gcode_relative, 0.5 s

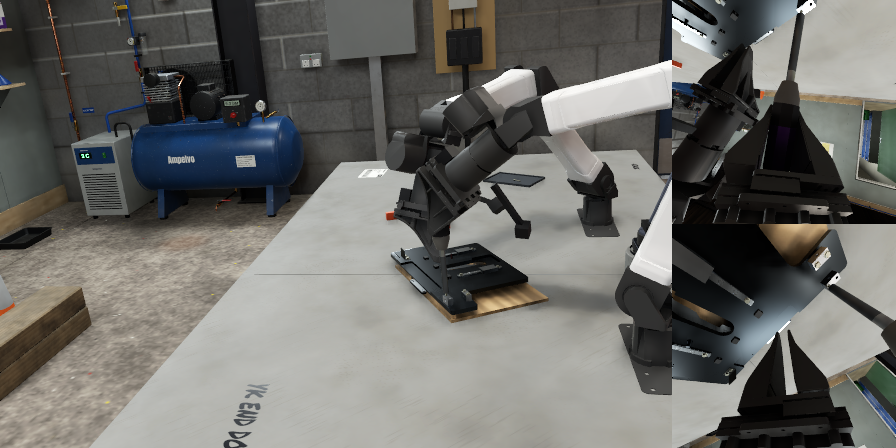R 391 85 75, 22 27 -94, 4 96 29, 11. L 380 167 162, 71 -29 -64, 38 92 0, 30. Camera 276 1222 540, 25 -91 -32, -97 -23 -10

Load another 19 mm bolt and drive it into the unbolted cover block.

T2 G91 G1 X0.0 Y0.0 Z0.0 A0.0 B0.0 C0.0 S19.2
